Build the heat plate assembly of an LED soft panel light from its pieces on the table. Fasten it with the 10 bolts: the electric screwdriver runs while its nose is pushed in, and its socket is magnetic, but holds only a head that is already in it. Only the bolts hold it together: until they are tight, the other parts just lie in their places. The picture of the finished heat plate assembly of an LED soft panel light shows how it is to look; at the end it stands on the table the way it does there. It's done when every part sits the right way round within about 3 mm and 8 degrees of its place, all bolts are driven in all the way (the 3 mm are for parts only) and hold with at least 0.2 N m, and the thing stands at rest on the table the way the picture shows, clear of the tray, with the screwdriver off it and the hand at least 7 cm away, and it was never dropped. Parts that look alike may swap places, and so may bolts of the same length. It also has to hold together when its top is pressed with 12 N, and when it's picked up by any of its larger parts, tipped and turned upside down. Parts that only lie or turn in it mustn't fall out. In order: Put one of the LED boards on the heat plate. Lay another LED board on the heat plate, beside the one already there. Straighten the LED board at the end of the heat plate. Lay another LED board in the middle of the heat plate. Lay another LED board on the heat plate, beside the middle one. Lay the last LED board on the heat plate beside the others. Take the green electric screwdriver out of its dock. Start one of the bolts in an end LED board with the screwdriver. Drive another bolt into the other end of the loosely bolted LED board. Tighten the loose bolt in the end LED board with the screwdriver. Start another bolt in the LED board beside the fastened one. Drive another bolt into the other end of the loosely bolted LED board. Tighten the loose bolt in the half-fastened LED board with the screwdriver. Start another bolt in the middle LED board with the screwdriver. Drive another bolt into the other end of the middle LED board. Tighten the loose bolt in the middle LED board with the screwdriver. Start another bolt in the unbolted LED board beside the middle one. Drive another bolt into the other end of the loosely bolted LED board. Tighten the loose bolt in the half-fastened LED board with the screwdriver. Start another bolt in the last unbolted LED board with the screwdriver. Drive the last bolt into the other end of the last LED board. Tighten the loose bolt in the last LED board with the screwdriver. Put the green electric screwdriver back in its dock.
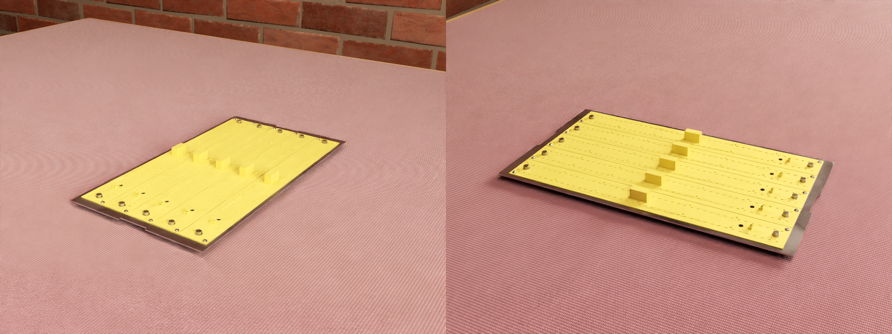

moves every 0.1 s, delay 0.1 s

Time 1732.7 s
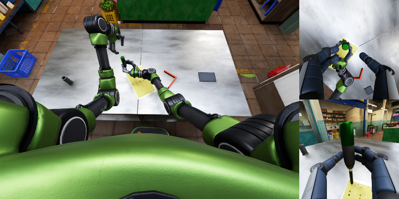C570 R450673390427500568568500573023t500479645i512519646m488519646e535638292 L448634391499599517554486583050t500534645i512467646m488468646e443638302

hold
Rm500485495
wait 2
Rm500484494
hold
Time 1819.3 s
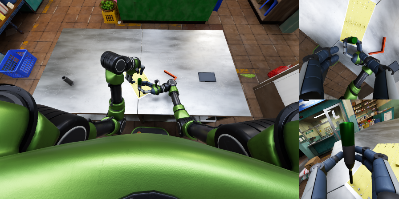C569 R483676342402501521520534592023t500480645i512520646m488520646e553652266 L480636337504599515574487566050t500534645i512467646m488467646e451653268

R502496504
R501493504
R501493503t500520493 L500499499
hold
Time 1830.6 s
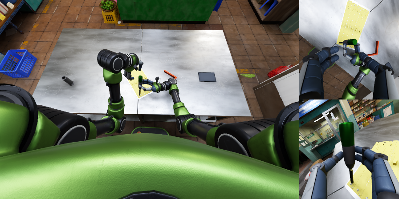C569 R484675345402502521520540589023t500480645i512520646m488520646e552652268 L478634342505597522570481568050t500534645i512467646m488467646e451653269

R496482502501500500500 L460490540516486499500
R485472507504501499500 L454489539517486500500
R473468513508502499500 L447488536518486501500
R461465518511503498500 L443488532517486502500
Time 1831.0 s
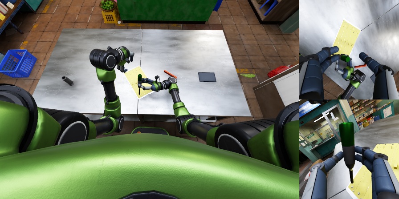C570 R482671346402502521520539590023t500480645i512520646m488520646e552652268 L465630356502592539559467574050t500534645i512467646m488467646e448653269

R454464519513503497500 L442487528517485503500
R451464519513503497500 L442485524516485504500
R451465518513503497500 L443483519516485505500
R452467517513503497500 L443482514516485506500
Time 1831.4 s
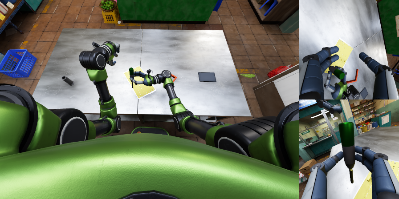C569 R468659352403502525524526594023t500480645i512520646m488520646e548650272 L445626367492583555548455575050t500534645i512467646m488467646e445653267

R453469518513504497500 L443482510515485507500
R455472517512503497500 L443482506515485507500
R459474516511503498500 L444481503514486507500
R465478513509502498500 L444480499514485508500
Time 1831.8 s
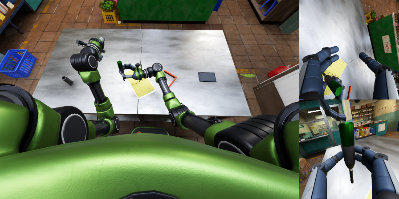C570 R452649359404501529529510595023t500480645i512520646m488520646e542647279 L425620372476571566538444574050t500534645i512467646m488467646e443654265

R472482509508502498500 L444478495513485509500
R482487505 L443478491512485509500
L442479489512485509500
R498497500 L442480486512485510500
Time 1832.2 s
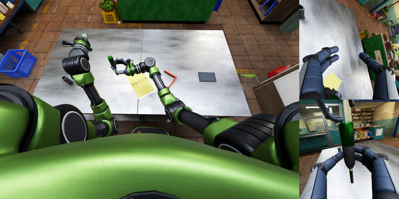C570 R441643363405501531531501595023t500480645i512520646m488520646e536643284 L405613371459558570532437571050t500534645i512467646m488467646e441654263

L443481483511484510500
L445480480510484511500
L447480478510484511500
L450480475510485511500
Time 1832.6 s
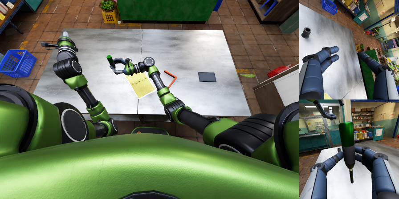C570 R440642363405501531531500595023t500480645i512520646m488520646e536643284 L387607367443545569527431568050t500534645i512467646m488467646e440654261

L452480473509485511500
L458481472508486510500
L464482472507487509500
L471485475506489508500
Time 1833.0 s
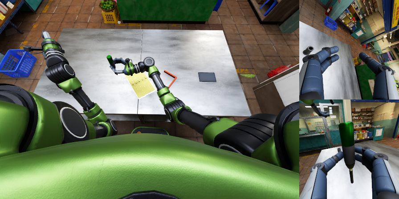C570 R440642363405501531531500595023t500480645i512520646m488520646e536643284 L367599358425528560524427564050t500534645i512467646m488467646e439655259

L477489480504491507500
L485493486503494505500
hold
L498498496
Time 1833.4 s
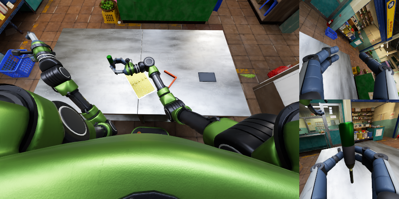C569 R440642363405501531531500595023t500480645i512520646m488520646e536643285 L358595351417518553523425562050t500534645i512467646m488467646e439655258

hold
hold
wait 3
B500504500
B500511500
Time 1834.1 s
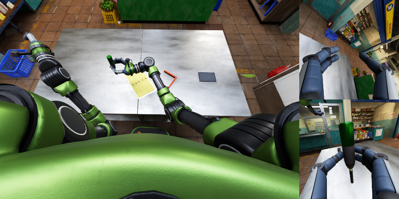C570 R440642363405501531531500595023t500480645i512520646m488520646e536643285 L357595350416517552523425562050t500534645i512467646m488467646e439655258

B499520500
B499528500
B499536500
B499543501
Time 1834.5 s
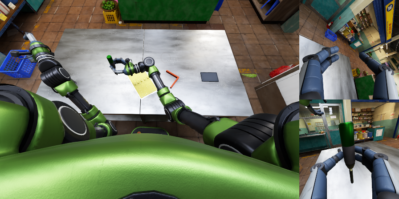C570 R438643366405500532532500595023t500480645i512520646m488520646e532644287 L355596354417517553524425562050t500534645i512467646m488467646e435656260

Rm500483493 B499549501
B499554500
B499558500
Ri500482493m500483494 B498561500
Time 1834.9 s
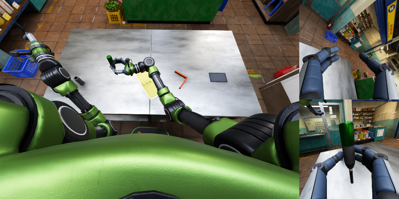C569 R437641365405501532532500595023t500480645i512520646m488520646e531642286 L354594353417517553524425562050t500534645i512467646m488467646e434654260

B498564501
B498566501
B498567501
B498566500
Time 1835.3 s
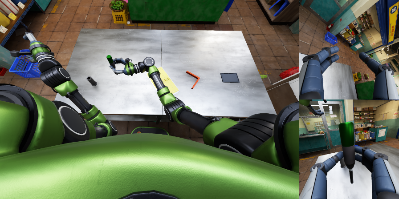C569 R434639360405501531531500595023t500480645i512520646m488520646e530640281 L351592347416517552523425562050t500534645i512467646m488467646e433652254

B499564500
B499561501
B499557501
B498553500
